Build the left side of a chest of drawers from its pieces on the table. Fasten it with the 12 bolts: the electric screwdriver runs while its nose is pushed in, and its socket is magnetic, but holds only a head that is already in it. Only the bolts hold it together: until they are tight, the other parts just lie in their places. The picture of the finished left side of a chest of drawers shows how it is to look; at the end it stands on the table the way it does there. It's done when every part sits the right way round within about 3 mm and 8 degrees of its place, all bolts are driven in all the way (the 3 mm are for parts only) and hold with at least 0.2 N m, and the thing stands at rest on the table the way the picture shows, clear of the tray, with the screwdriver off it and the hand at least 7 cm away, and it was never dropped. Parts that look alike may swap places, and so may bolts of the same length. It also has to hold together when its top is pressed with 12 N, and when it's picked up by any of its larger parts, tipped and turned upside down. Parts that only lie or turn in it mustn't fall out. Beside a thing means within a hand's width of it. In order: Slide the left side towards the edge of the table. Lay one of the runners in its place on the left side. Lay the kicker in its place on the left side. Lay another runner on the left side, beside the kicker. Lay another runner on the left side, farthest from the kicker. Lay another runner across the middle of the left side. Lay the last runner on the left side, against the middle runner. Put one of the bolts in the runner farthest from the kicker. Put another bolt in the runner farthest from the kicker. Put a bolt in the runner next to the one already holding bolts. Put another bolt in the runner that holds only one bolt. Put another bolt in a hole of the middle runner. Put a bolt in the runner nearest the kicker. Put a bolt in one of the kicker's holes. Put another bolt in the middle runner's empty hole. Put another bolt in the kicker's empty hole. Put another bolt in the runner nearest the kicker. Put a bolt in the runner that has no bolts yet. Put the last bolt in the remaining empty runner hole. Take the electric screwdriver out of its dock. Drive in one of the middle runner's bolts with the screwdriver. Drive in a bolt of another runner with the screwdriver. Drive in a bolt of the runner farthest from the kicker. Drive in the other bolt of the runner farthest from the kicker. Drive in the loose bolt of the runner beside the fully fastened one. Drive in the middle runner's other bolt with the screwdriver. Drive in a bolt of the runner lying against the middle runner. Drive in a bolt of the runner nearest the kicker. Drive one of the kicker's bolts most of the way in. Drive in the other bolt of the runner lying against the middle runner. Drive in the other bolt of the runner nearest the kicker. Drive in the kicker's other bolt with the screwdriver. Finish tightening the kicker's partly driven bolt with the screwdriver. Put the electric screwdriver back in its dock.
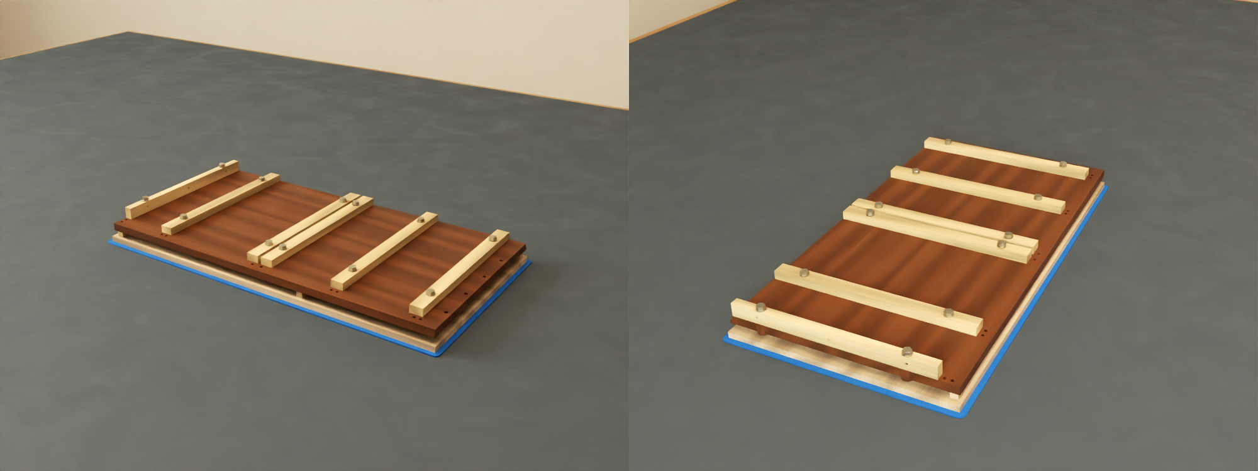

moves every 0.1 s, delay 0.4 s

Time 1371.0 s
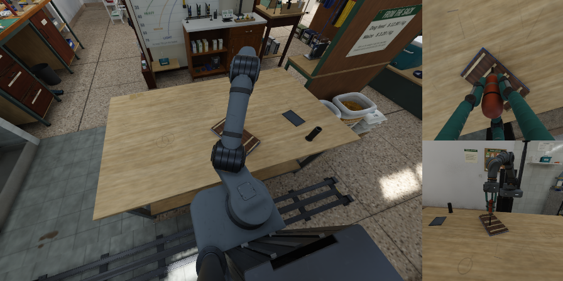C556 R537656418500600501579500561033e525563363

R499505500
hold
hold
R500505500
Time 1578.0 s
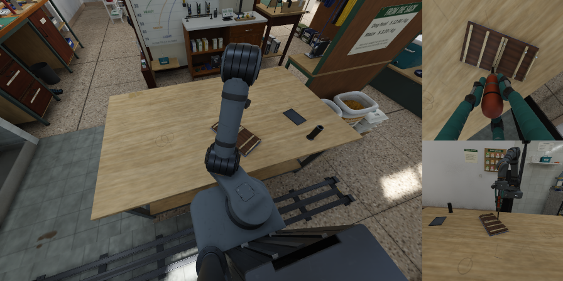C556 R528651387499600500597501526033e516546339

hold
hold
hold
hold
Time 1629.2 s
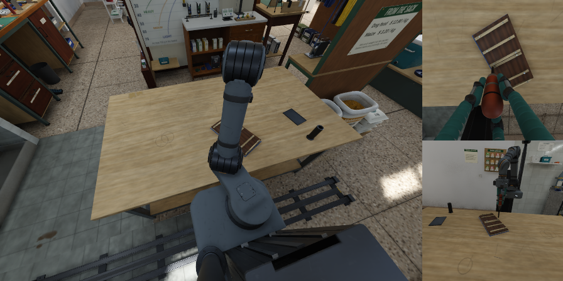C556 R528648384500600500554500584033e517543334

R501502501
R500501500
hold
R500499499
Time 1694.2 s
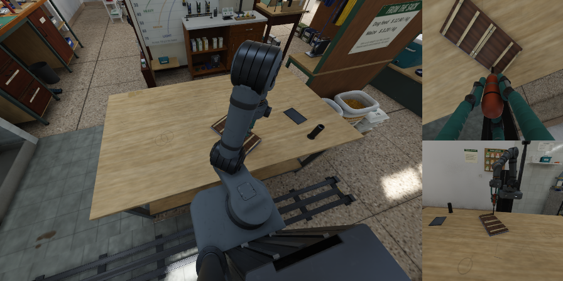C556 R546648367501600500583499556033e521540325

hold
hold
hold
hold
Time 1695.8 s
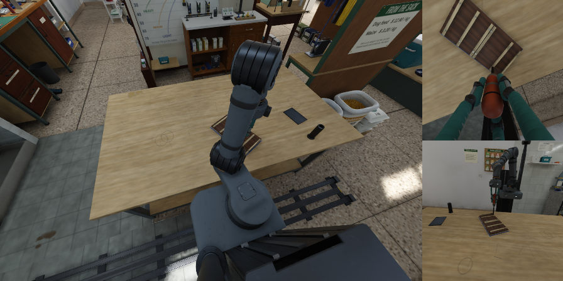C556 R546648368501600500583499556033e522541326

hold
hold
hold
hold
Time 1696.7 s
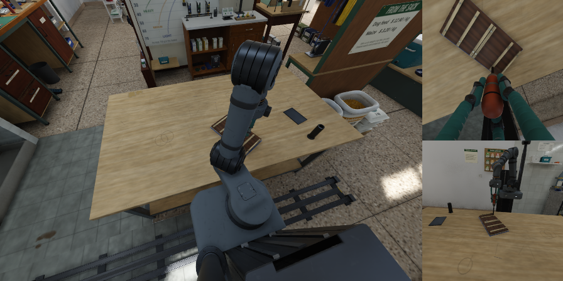C556 R546648368501600500583499556033e522541326

hold
hold
hold
hold
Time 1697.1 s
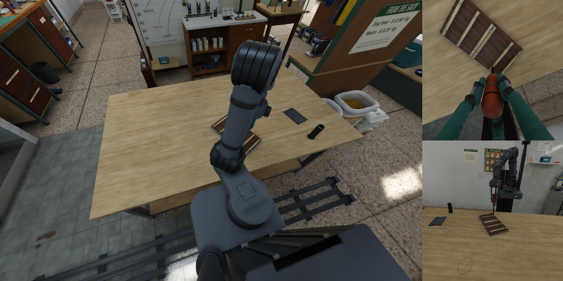C556 R546648368501600500583499556033e522541326

hold
hold
hold
hold
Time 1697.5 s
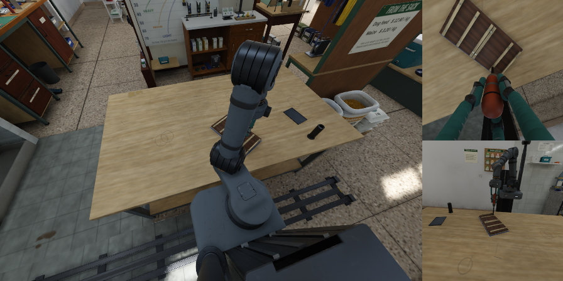C556 R546649368501600500583499556033e522541325

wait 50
R500498500
R500497500
R501495500
R501495500
R500495500
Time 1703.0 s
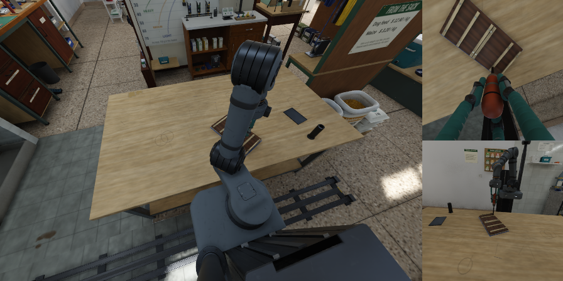C556 R546648368501600500583499556033e522541325

R500495499
R500495499
R500495500
R499496500500503500500
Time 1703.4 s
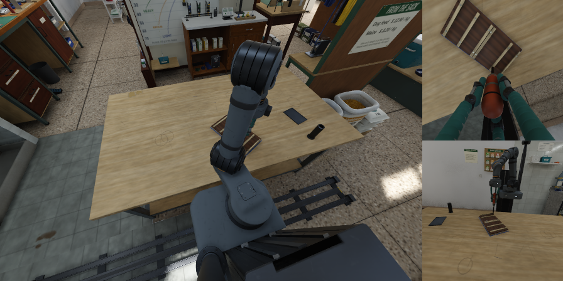C556 R546647368501600500583499556033e521540325

R498497499500506500500
R497497498500510500500
R496496497500514501500
R496497498500514501500
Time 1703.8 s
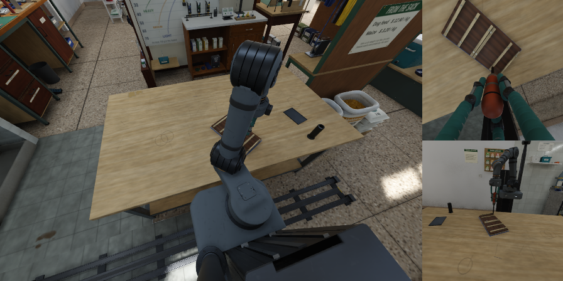C556 R546645368501600500583499555033e521540324

R497498498500510500500
R498499499500505500500
R498499499500502500500
hold
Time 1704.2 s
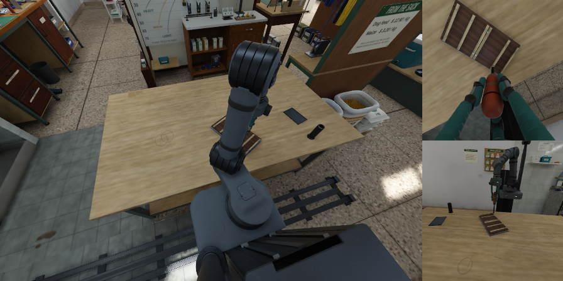C556 R544644367500600500592500539033e520540323

hold
hold
hold
hold
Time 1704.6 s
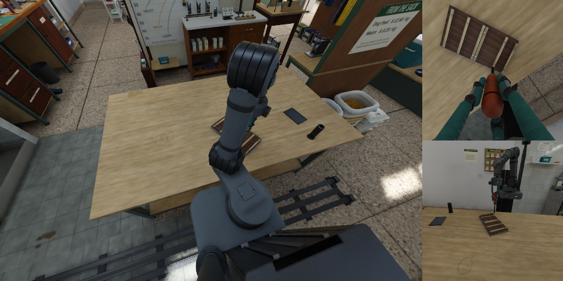C556 R544644367500600500594500535033e519540322

hold
hold
hold
hold
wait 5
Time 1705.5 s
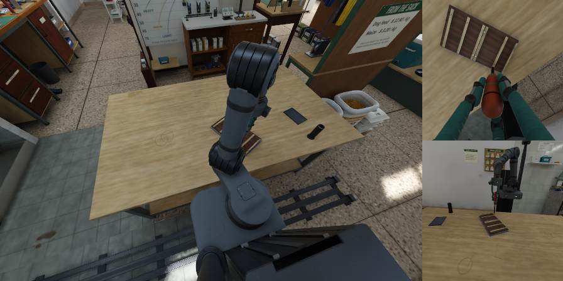C556 R544644367500600500594500535033e519540322

hold
hold
hold
hold
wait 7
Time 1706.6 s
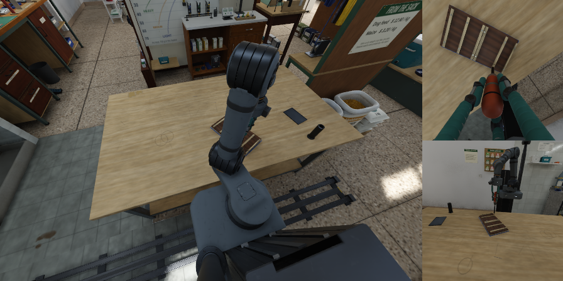C556 R544644367500600500594500535033e519540322

hold
hold
hold
hold
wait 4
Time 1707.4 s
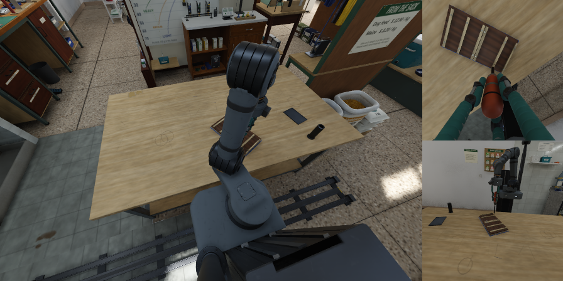C556 R544644367500600500594500535033e519540322

hold
hold
hold
hold
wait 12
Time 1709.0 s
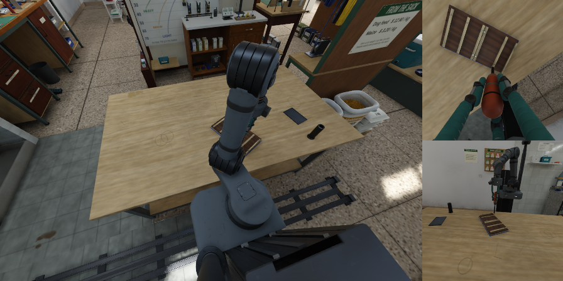C556 R544644367500600500594500535033e519540322

hold
hold
hold
hold
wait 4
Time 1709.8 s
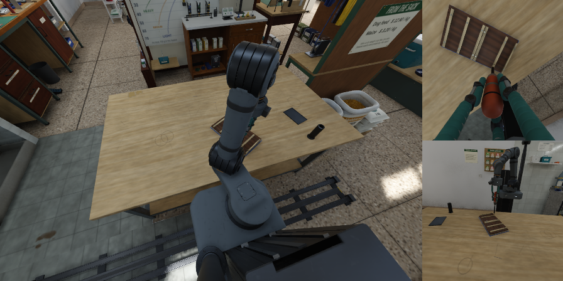C556 R544644367500600500594500535033e519540322

hold
hold
hold
hold
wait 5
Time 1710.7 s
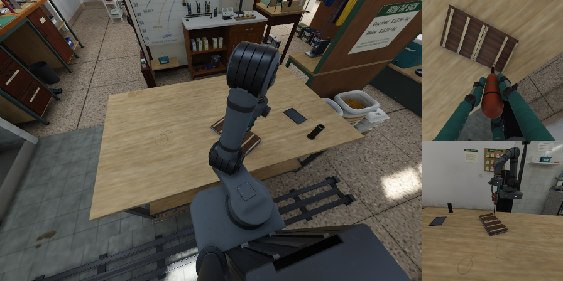C556 R544644367500600500594500535033e519540322

hold
hold
hold
hold
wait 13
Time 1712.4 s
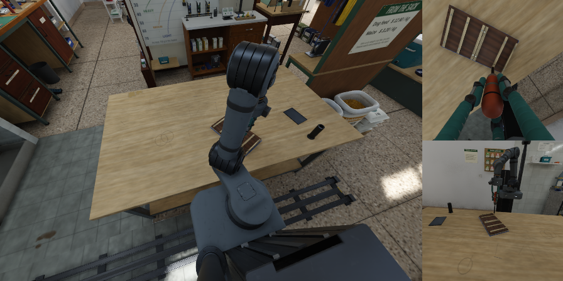C556 R544644367500600500594500535033e519540322

hold
hold
hold
hold
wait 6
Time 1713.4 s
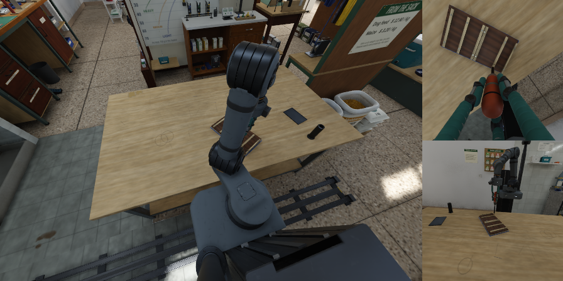C556 R544644367500600500594500535033e519540322

hold
hold
hold
hold
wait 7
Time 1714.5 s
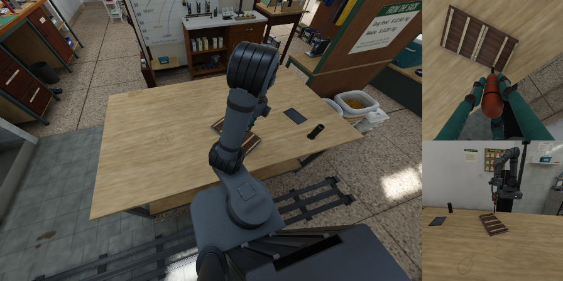C556 R544644367500600500594500535033e519540322

hold
hold
hold
hold
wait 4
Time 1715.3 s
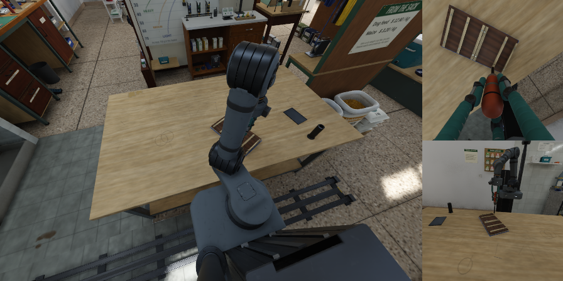C556 R544644367500600500594500535033e519540322

hold
hold
hold
hold
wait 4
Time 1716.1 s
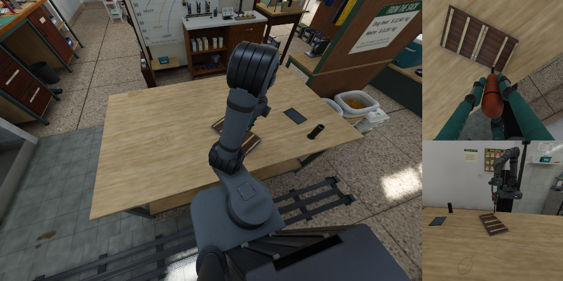C556 R544644367500600500594500535033e519540322

hold
hold
hold
hold
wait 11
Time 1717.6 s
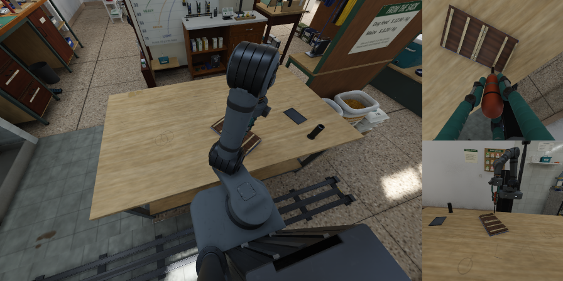C556 R544644367500600500594500535033e519540322

hold
hold
hold
hold
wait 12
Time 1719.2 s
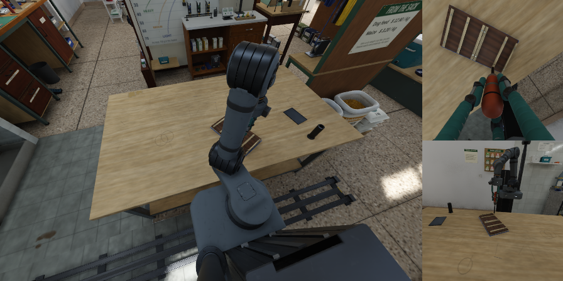C556 R544644367500600500594500535033e519540322

hold
hold
hold
hold
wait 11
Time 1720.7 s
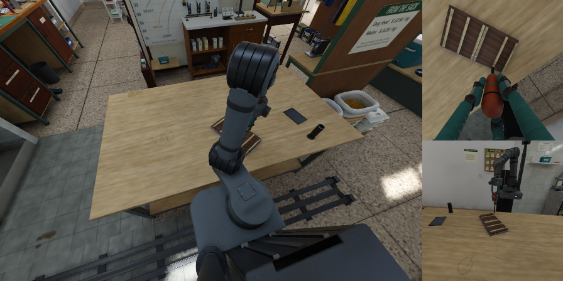C556 R544644367500600500594500535033e519540322

hold
hold
hold
hold
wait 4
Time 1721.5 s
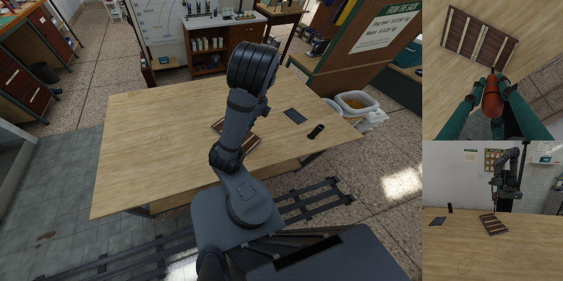C556 R544644367500600500594500535033e519540322

hold
hold
hold
hold
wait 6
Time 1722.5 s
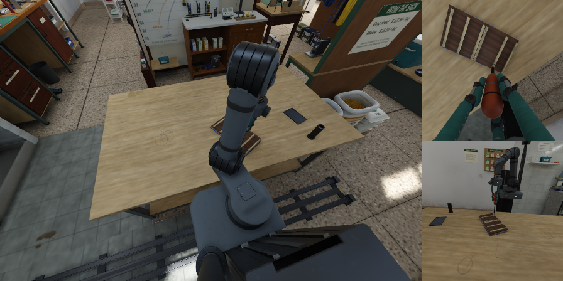C556 R544644367500600500594500535033e519540322

hold
hold
hold
hold
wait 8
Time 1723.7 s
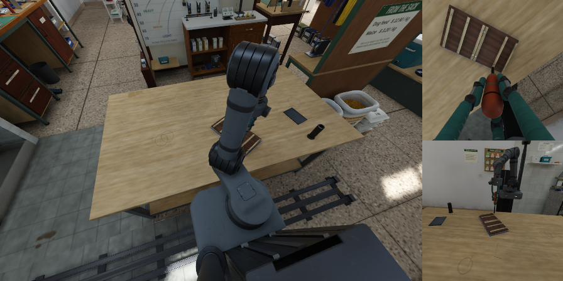C556 R544644367500600500594500535033e519540322

hold
hold
hold
hold
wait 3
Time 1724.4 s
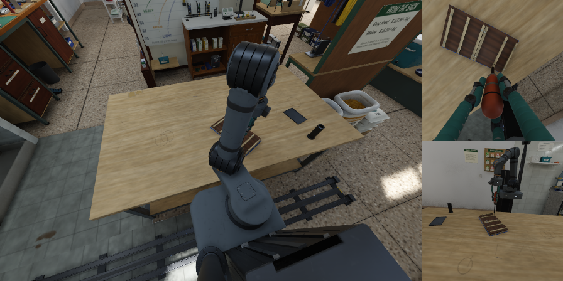C556 R544644367500600500594500535033e519540322

hold
hold
hold
hold
hold
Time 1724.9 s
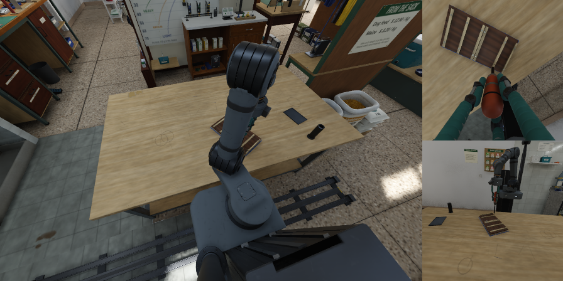C556 R544644367500600500594500535033e519540322

hold
hold
hold
hold
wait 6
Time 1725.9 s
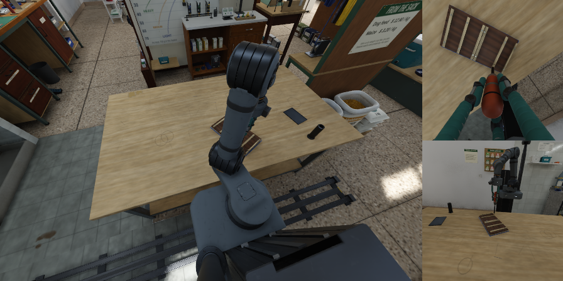C556 R544644367500600500594500535033e519540322

hold
hold
hold
hold
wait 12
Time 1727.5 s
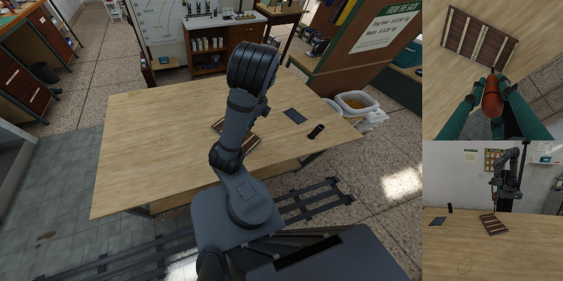C556 R544644367500600500594500535033e519540322

hold
hold
hold
hold
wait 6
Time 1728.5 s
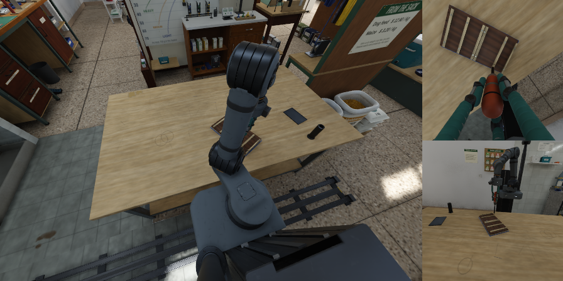C556 R544644367500600500594500535033e519540322

hold
hold
hold
hold
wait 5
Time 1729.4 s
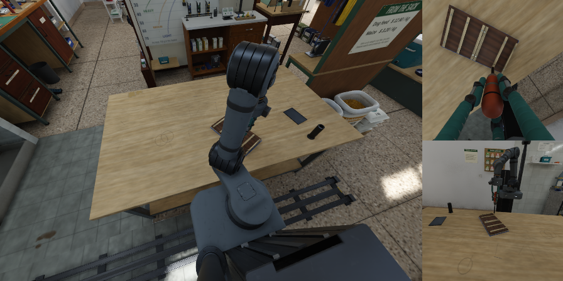C556 R544644367500600500594500535033e519540322

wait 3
R501499500
R503500501
R504500502
R505501504
R505502503
R503502502
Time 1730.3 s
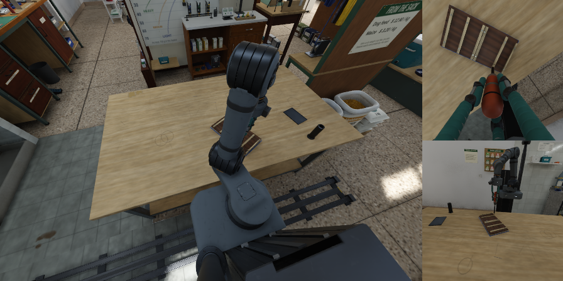C556 R544644367500600500594500535033e519540323

R501501501
hold
hold
hold
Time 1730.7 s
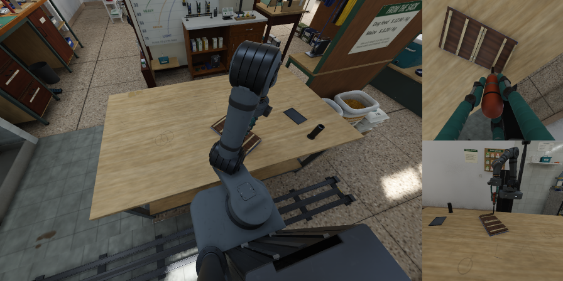C556 R546645368500600500594500535033e521540324

hold
hold
hold
hold
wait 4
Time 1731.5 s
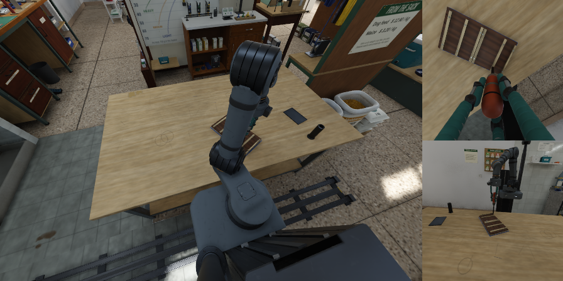C556 R546645368500600500594500535033e521540324

hold
hold
hold
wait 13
R501499499
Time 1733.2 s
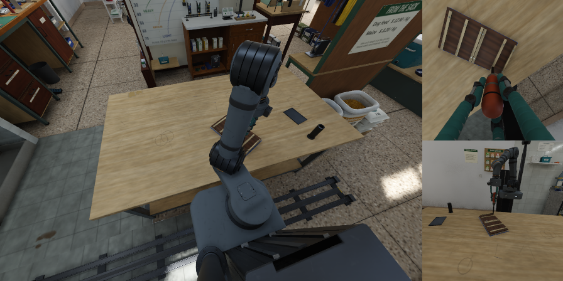C556 R546645368500600500594500535033e521540324

hold
hold
hold
hold
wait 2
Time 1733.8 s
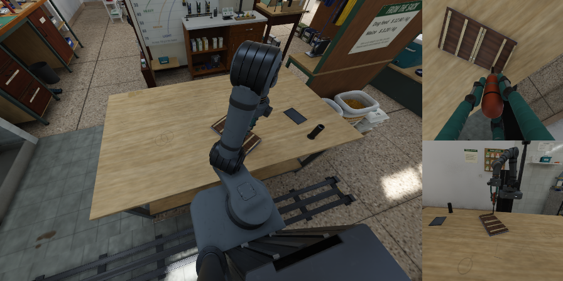C556 R546645368500600500594500535033e521540324

hold
hold
hold
hold
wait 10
